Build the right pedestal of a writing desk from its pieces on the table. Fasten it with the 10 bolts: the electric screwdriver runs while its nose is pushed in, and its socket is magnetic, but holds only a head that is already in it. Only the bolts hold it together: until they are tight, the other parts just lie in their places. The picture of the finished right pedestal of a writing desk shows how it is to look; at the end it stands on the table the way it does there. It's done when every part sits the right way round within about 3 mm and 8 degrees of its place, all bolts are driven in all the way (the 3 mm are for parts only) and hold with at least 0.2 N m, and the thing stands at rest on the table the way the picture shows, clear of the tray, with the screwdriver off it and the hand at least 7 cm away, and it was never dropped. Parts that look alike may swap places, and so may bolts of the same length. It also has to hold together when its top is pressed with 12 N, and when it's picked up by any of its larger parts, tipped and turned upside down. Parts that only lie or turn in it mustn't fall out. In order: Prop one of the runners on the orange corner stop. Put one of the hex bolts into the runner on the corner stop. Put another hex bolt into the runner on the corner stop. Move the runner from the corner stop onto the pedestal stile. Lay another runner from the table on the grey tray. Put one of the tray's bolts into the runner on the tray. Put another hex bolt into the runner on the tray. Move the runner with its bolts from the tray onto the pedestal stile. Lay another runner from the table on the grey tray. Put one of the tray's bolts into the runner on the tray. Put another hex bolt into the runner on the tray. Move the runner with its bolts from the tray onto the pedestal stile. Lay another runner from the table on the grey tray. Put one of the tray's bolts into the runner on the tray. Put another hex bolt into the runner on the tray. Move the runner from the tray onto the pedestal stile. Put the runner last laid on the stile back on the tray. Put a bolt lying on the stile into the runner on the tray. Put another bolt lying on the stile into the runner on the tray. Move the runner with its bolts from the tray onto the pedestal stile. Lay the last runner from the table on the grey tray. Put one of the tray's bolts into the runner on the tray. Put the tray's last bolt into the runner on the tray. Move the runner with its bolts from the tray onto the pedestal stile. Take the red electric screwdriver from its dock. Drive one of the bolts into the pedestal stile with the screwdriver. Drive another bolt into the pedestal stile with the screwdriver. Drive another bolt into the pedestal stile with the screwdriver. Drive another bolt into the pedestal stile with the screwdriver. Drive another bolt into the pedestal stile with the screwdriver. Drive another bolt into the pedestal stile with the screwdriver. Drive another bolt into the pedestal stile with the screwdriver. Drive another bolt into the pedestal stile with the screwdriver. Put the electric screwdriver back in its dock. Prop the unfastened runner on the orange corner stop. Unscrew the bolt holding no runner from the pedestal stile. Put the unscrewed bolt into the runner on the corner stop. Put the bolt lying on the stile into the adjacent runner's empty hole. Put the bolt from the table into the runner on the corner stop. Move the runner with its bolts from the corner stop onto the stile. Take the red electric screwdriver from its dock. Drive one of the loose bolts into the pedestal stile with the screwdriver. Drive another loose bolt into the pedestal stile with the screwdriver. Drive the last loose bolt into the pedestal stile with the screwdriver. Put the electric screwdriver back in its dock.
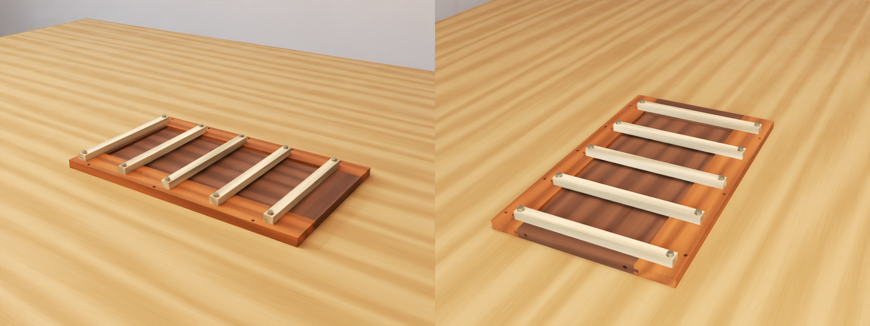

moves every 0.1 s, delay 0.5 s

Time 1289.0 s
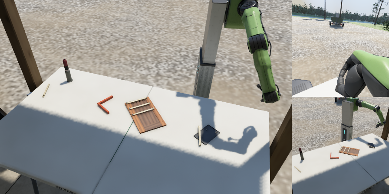C540 R686747536492588547592488539000t518539606i519552608m507544568r490541561e647650535

R498500499 B500500490
R498501500 B500500489
R497501500 B500500488
R497500500500501500500 B500500486
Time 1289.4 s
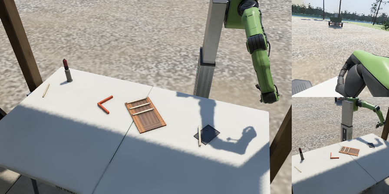C540 R683747535493588547592488536000t518539606i519552608m507544568r490541561e644651535

R498500499 B500500485
R498500499 B500500484
R498500500 B500500484
B500500483
